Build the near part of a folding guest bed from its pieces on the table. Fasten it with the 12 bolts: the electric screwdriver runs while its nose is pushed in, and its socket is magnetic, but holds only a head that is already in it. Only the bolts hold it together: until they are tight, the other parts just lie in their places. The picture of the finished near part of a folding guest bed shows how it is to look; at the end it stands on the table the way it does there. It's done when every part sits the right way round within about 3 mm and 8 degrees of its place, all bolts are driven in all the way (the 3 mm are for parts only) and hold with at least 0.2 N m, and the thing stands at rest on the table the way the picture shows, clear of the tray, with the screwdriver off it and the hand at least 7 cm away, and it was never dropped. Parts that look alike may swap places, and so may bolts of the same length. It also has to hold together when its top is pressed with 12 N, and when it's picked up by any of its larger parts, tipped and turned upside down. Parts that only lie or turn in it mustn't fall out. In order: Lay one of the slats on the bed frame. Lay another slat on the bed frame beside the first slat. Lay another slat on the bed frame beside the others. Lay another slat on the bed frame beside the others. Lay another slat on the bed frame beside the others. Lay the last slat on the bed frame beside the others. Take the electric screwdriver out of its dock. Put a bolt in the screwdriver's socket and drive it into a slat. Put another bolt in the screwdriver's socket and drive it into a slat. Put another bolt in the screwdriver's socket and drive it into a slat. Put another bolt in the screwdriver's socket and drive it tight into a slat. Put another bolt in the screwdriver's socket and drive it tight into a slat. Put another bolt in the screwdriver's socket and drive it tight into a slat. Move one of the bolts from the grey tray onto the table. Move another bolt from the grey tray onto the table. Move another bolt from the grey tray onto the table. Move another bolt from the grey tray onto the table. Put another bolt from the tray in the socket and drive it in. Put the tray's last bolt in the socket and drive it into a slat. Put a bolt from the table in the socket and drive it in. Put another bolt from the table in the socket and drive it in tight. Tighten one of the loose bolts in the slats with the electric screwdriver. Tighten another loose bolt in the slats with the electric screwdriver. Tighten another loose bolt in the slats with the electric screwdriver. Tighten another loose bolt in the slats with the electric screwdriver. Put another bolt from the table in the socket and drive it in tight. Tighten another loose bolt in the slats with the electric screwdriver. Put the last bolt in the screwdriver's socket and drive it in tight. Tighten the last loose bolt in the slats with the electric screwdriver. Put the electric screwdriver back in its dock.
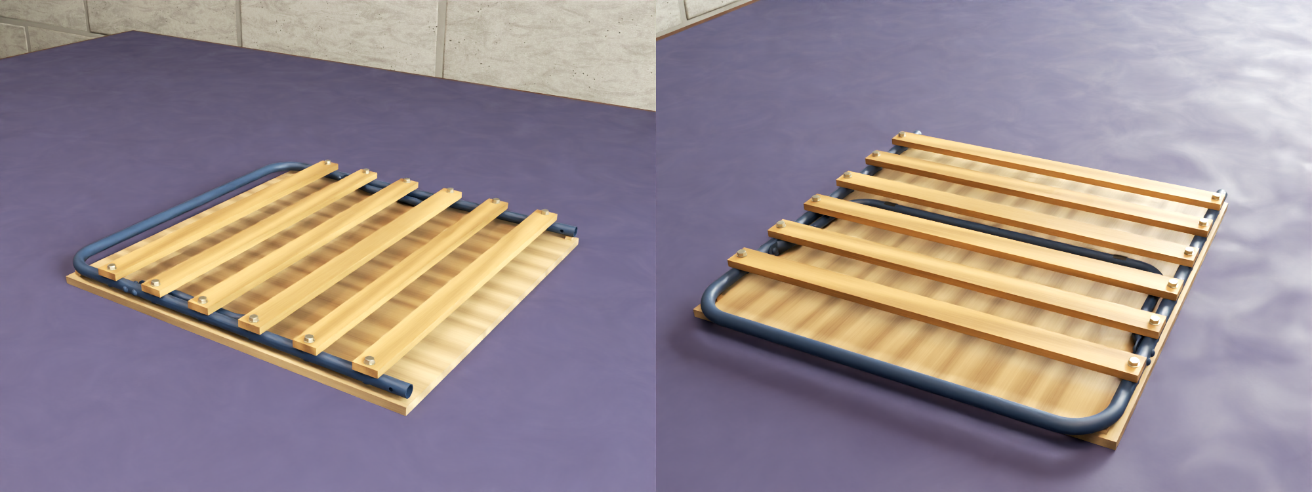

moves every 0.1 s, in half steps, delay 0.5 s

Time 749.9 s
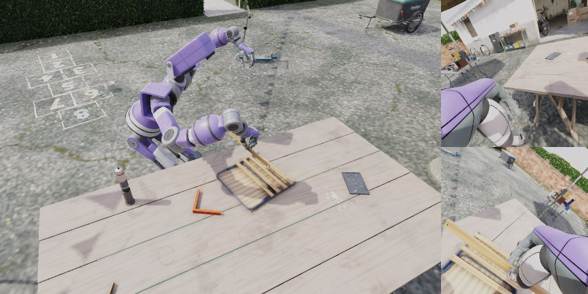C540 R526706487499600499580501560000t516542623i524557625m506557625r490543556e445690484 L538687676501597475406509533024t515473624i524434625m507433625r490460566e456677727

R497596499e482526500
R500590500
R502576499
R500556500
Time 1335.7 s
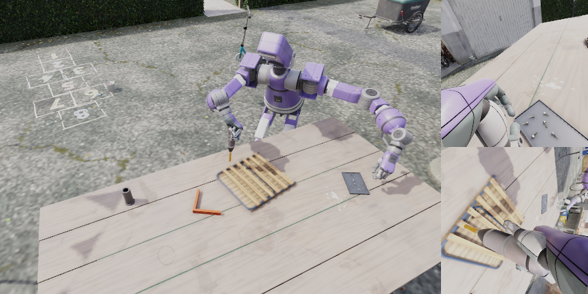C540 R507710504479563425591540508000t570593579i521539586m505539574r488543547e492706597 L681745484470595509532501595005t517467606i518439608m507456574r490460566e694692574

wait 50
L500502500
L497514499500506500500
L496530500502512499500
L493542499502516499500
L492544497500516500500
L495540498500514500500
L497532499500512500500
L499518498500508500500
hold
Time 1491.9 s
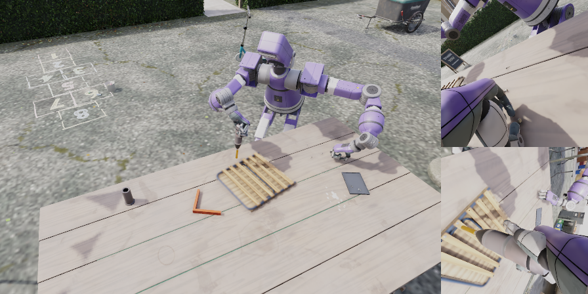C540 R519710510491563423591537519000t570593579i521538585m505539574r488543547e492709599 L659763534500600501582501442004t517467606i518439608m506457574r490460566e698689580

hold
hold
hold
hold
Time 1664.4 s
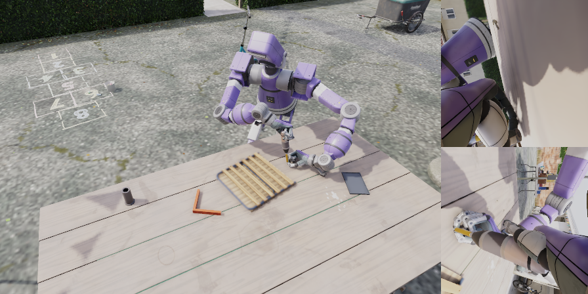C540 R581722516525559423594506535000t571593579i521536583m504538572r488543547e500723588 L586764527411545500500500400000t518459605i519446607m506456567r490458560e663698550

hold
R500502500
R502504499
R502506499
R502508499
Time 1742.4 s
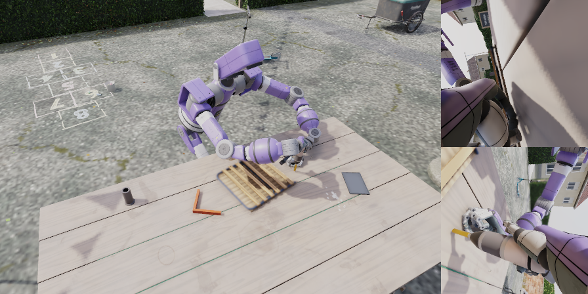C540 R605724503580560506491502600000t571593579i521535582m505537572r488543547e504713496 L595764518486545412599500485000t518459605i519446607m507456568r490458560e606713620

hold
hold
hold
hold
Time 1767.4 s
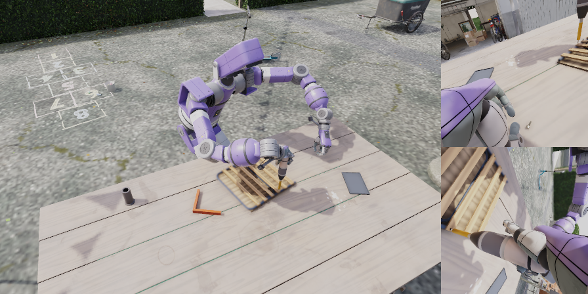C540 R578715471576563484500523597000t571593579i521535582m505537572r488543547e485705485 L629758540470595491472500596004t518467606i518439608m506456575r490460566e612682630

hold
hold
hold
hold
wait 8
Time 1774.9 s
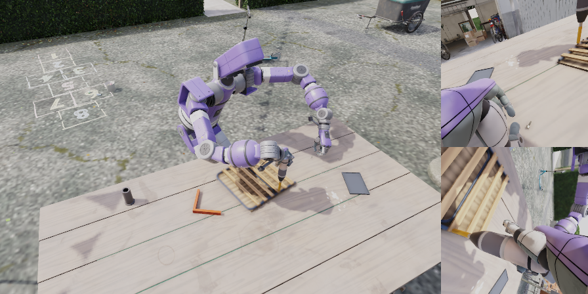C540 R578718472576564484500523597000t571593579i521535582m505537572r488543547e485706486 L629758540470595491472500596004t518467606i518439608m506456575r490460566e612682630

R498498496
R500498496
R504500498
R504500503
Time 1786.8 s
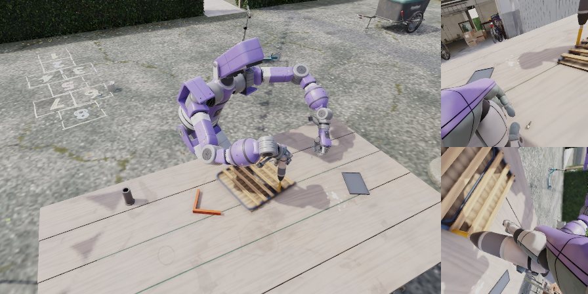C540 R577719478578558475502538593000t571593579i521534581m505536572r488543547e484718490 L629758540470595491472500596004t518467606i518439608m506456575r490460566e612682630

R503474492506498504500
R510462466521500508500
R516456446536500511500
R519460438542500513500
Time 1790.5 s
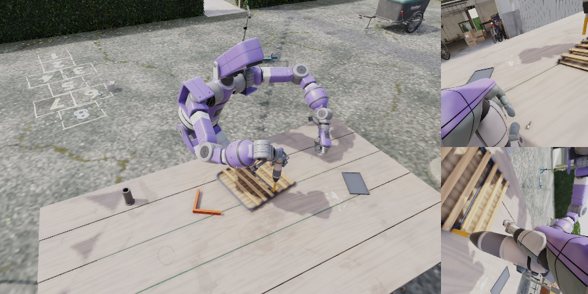C540 R571713466575564482502524597000t571593579i521534581m505536572r488543547e486709487 L629758540470595491472500596004t518467606i518439608m506456575r490460566e612682630

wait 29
R499502498
R496508497
R495510498
R495510498
R496508497
R496506497
R497502499
hold
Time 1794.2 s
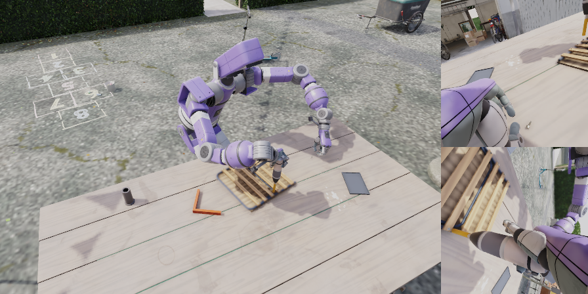C540 R571715466575564483502524597000t571593579i521534581m505536572r488543547e485710487 L629758540470595491472500596004t518467606i518439608m506456575r490460566e612682630

hold
hold
hold
hold
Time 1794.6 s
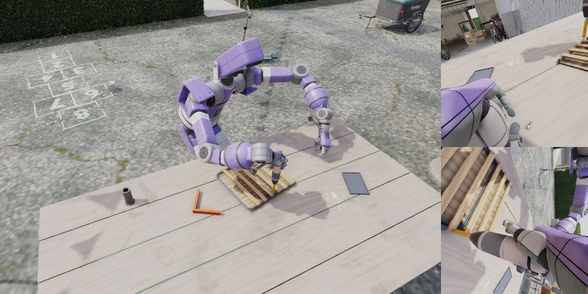C540 R570717465575564482502524597000t571593579i521534581m505536572r488543547e485711487 L629758540470595491472500596004t518467606i518439608m506456575r490460566e612682630

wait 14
R498500501
R498502501
R498502501
R498502501
R498502501
R500502500
hold
R501500502
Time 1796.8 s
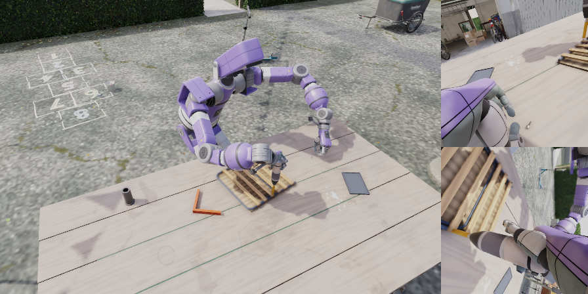C540 R570717465575564482502524597000t571593579i521534581m505536572r488543547e484711487 L629758540470595491472500596004t518467606i518439608m506456575r490460566e612682630

R499500503
R498502501
R500498500
R500498500
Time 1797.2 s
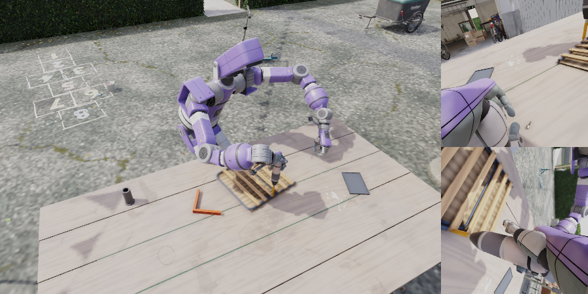C540 R570718465575564482502524597000t571593579i521534581m505536572r488543547e484712487 L629758540470595491472500596004t518467606i518439608m506456575r490460566e612682630

hold
hold
hold
hold
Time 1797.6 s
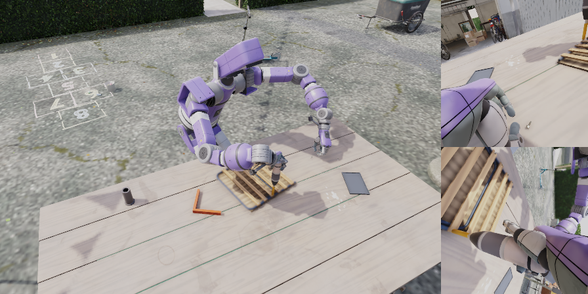C540 R570718465575564482502524597000t571593579i521534581m505536571r488543547e484712487 L629758540470595491472500596004t518467606i518439608m506456575r490460566e612681630

hold
hold
R500502500
R500504500
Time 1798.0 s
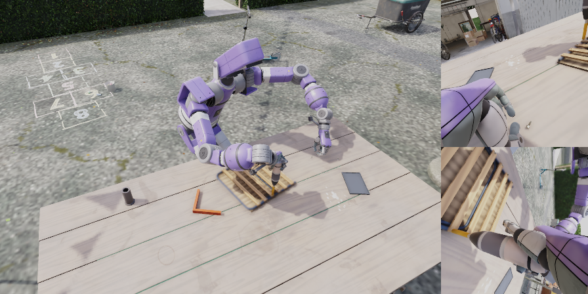C540 R570718465575564483502524597000t571593579i521534581m505536571r488543547e484712487 L629758540470595491472500596004t518467606i518439608m506456575r490460566e612682630

R501506502
R503510501
R503510501
R500510500
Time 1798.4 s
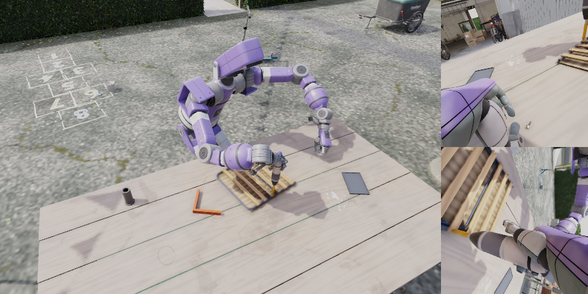C540 R570718465575564482502524597000t571593579i521534581m505536571r488543547e484712487 L629758540470595491472500596004t518467606i518439608m506456575r490460566e612681630

R500508500
hold
hold
hold
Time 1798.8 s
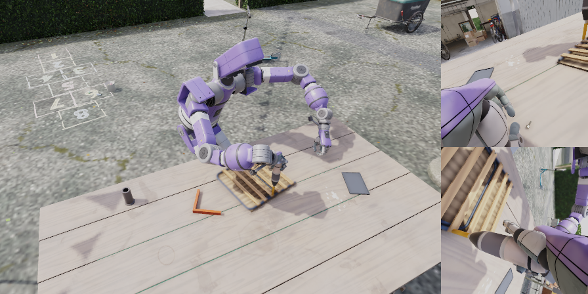C540 R570719465574565483502524597000t571593579i521534581m505536571r488543547e484712487 L629758540470595491472500596004t518467606i518439608m506456575r490460566e612681630

hold
hold
hold
hold
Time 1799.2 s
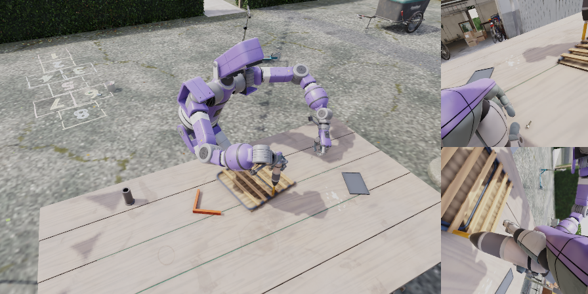C540 R570719466574565483502524597000t571593579i521534581m505536571r488543547e484712488 L629758540470595491472500596004t518467606i518439608m506456575r490460566e612682630

hold
R500506500
R500508500
R500508500
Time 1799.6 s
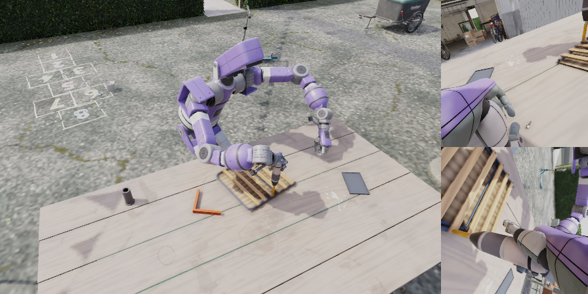C540 R570719465574565483502524597000t571593579i521534581m505536571r488543547e484712488 L629758540470595491472500596004t518467606i518439608m506456575r490460566e612682630

hold
hold
hold
hold
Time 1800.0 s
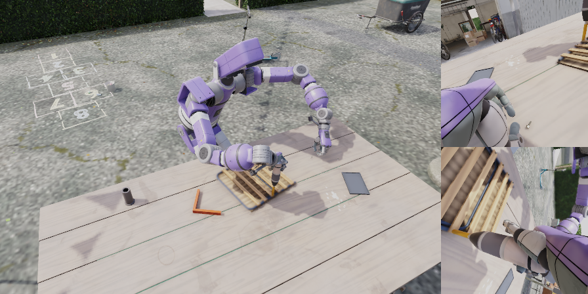C540 R570720466574565483502524597000t571593579i521534581m505536571r488543547e484713488 L629758540470595491472500596004t518467606i518439608m506456575r490460566e612681630

hold
hold
hold
hold
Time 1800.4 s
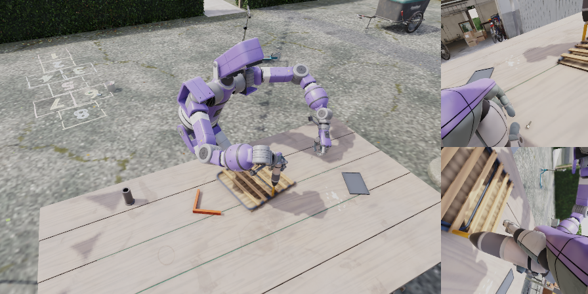C540 R570720466574565483502524597000t571593579i521534581m505536571r488543547e484713488 L629758540470595491472500596004t518467606i518439608m506456575r490460566e612682630

R502508499
hold
R500506500
hold
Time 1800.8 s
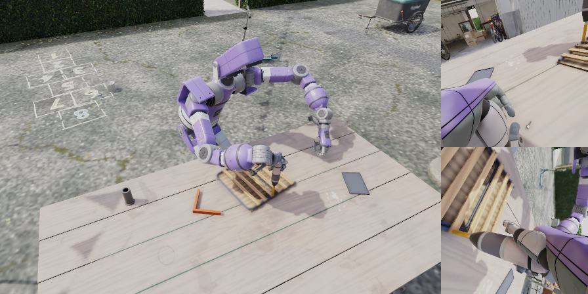C540 R570720466574565483502524597000t571593579i521534581m505536571r488543547e484713488 L629758540470595491472500596004t518467606i518439608m506456575r490460566e612682630

hold
hold
hold
Rm501501493
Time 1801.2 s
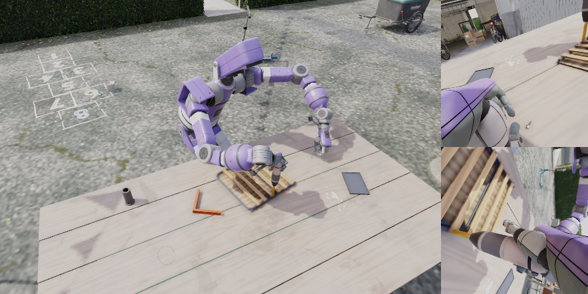C540 R570720466574565483502524597000t571593579i521534581m505536571r488543547e484713488 L629758540470595491472500596004t518467606i518439608m506456575r490460566e612682630

R501506502
hold
hold
hold
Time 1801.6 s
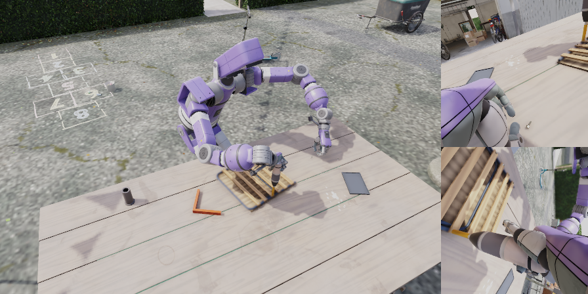C540 R570720466574565483502524597000t571592579i521534581m504537571r488543547e484713488 L629758540470595491472500596004t518467606i518439608m506456575r490460566e612682630

R501508497
hold
hold
R500506500
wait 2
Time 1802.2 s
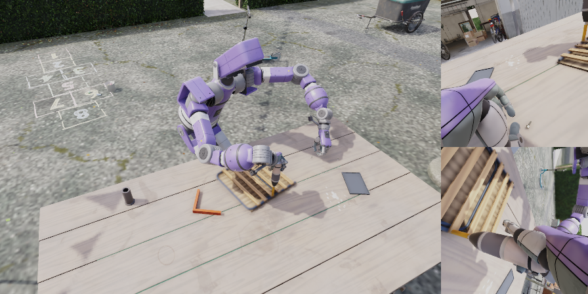C540 R570720466574565483502524597000t571592579i521534581m504536571r488543547e484713488 L629758540470595491472500596004t518467606i518439608m506456575r490460566e612681630

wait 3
R500500500
R498496501499500498500
R492496511490500494500
R483496524483500488500
R474498539476500483500
R470498545470500479500
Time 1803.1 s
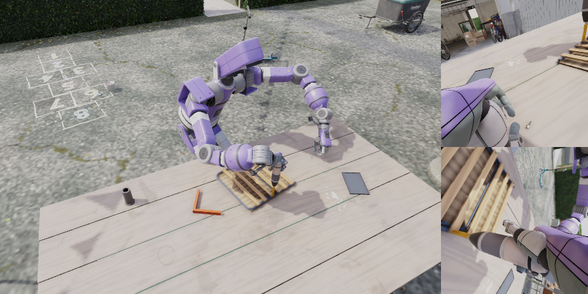C540 R570720466574565483502524597000t571592579i521534581m504536571r488543547e484713488 L629758540470595491472500596004t518467606i518439608m506456575r490460566e612682630

R470502548468500480500
R472502544471500481500
R475502536477498484500
R483496526483498488500
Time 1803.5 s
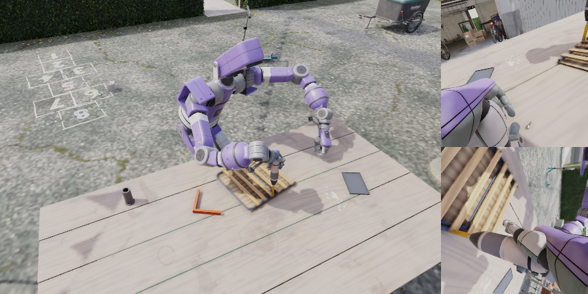C540 R567719470579557476504534594000t571593579i521534581m505536571r488543547e477718489 L629758540470595491472500596004t518467606i518439608m506456575r490460566e612682630

R494484507496498497500
R509472487510500506500
R525464464524500517500
R535460448534500524500
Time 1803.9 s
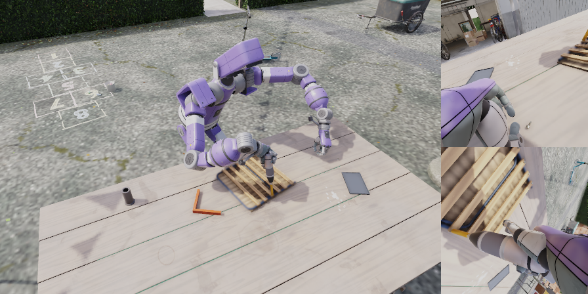C540 R562719479585539465510553584000t571593579i521534581m505536571r488543547e464727492 L629758540470595491472500596004t518467606i518439608m506456575r490460566e612682630

R535464443537500527500
R531474450534500524500
R523484465526500518500
R515492480517500512500
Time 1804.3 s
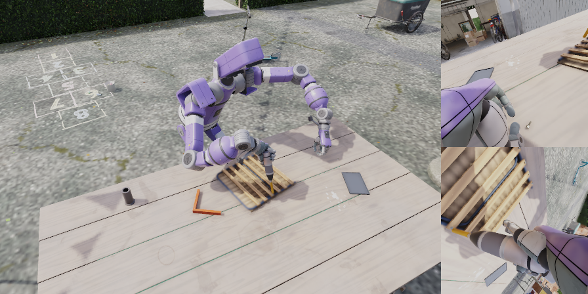C540 R563714477584543468509548587000t571593579i521534581m505536571r488543547e468723490 L629758540470595491472500596004t518467606i518439608m506456575r490460566e612681630

R505498491
hold
R498498501498502501500
R500498500
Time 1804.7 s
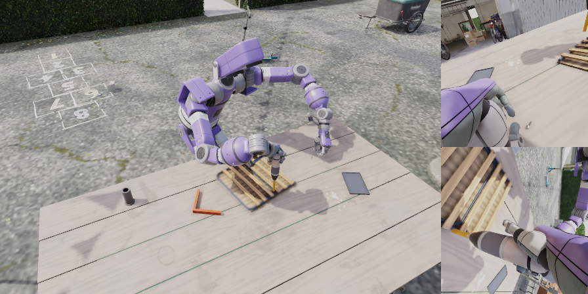C540 R570710467576562482502526597000t571593579i521534581m505536571r488543547e484709486 L629758540471595491472500596004t518467606i518439608m506456575r490460566e612681630

hold
hold
hold
hold
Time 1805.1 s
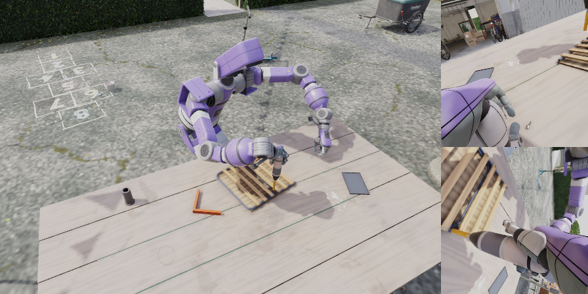C540 R570710466575564483502524597000t571593579i521534581m505536571r488543547e486707486 L629758540470595491472500596004t518467606i518439608m506456575r490460566e612681630

hold
R498498501
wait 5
R496486500
R491472495
R483468488
R474474482
R470498479
R472522478
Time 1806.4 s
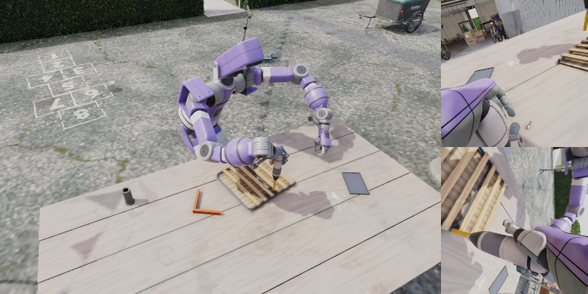C540 R570710466575564483502524597000t571593579i521534581m505536571r488543547e486707486 L629758540470595491472500596004t518467606i518439608m506456575r490460566e612682630

R479538483
R486540489
R494528496500498500500
hold
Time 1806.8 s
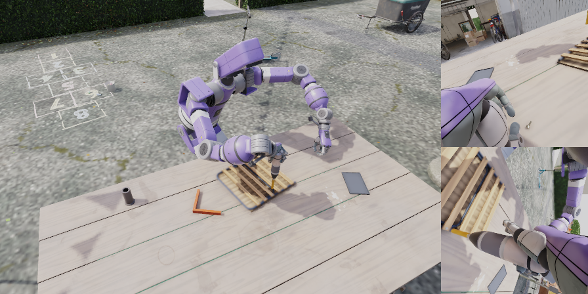C540 R566704463575564483502524597000t571593579i521534581m505536571r488543547e484704485 L629758540470595491472500596004t518467606i518439608m506456575r490460566e612681630

R498500501501500502500
hold
hold
hold
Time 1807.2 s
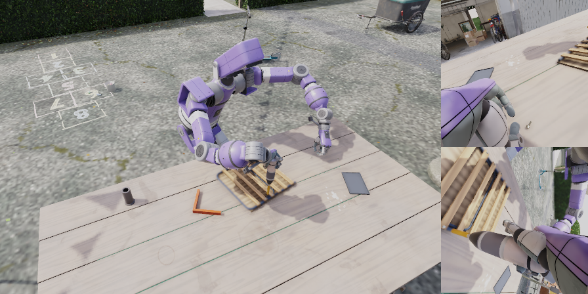C540 R562712459575564483502524597000t571593579i521534581m505536571r488543547e481708485 L629758540470595491472500596004t518467606i518439608m506456575r490460566e612682630

hold
hold
hold
hold
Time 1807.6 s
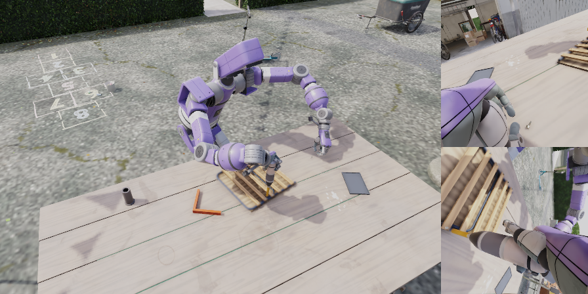C540 R562713459575564483502523597000t571593579i521534581m505536571r488543547e480708485 L629758540470595491472500596004t518467606i518439608m506456575r490460566e612681630

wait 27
R498500501
R497506499
R496510500
R495510498
R495508498
R495508498
R496506500
hold
hold
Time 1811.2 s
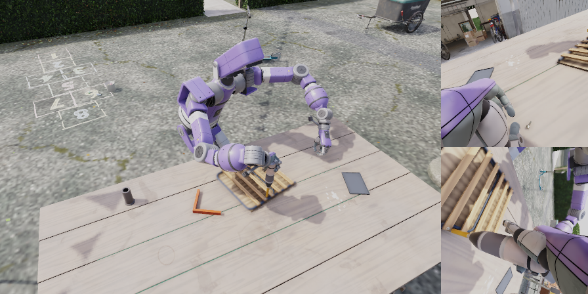C540 R562715459575564483502523597000t571593579i521534581m505536571r488543547e480709485 L629758540470595491472500596004t518467606i518439608m506456575r490460566e612682630

hold
hold
hold
hold
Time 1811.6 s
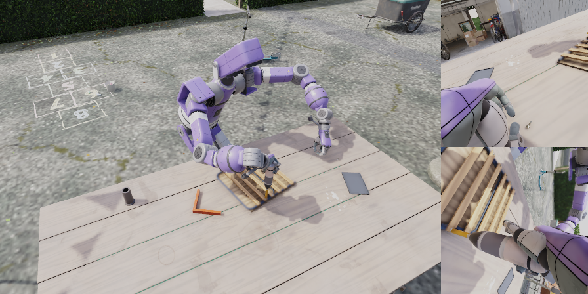C540 R561717459575564483502523597000t571593579i521534581m505536571r488543547e479710485 L629758540470595491472500596004t518467606i518439608m506456575r490460566e612682630

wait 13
R498500501
R498502501
R498502501
R500502500
hold
hold
R498500501
hold
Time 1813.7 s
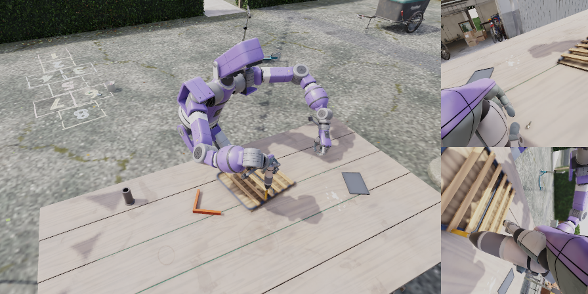C540 R561717459575564483502523597000t571593579i521534581m505536571r488543547e479711486 L629758540470595491472500596004t518467606i518439608m506456575r490460566e612682630

R498500501
R500500500
R500502500
hold
